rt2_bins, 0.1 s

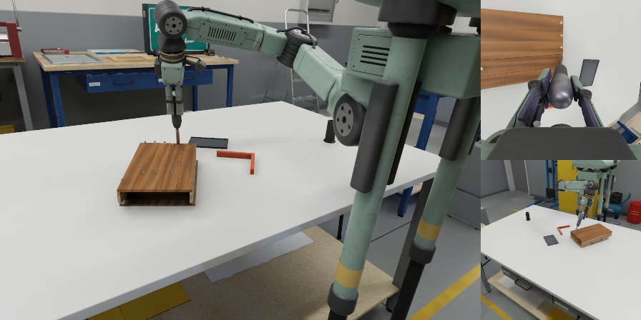R 711 214 211, 33 -18 -93, 81 -45 37, 33. Base. Camera -174 598 460, 75 -53 -40, -56 -83 5

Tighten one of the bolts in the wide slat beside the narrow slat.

0 127 128 130 126 127 128 223 128 128 128
